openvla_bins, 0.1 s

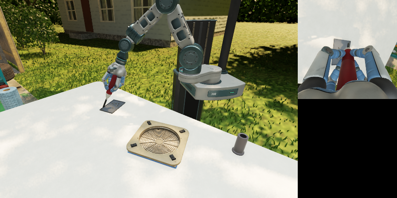R -223 -65 940, -40 85 35, -49 -52 70, 27, tips 0 -21 156, 24 0 156, 0 25 156, -23 0 157. Base. Camera 523, 0 -88 -47

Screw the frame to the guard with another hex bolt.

133 130 131 115 136 141 19 128 128 128 128 128 128 128 128 128 128 128 128 128 128 128
